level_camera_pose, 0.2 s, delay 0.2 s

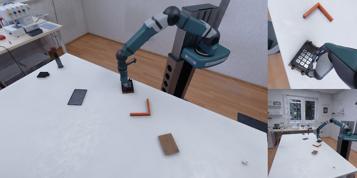R -51 718 801, -1 80 60, 1 60 -80, 10, tips 18 29 106, 17 65 108, 6 43 74. Base. Camera 780, 1 71 70, 100 -2 0
R487679450499580560501560420010t500500500i500500500m500500500 B500500500

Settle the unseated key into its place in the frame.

R486680451506583556473555421010i500499500
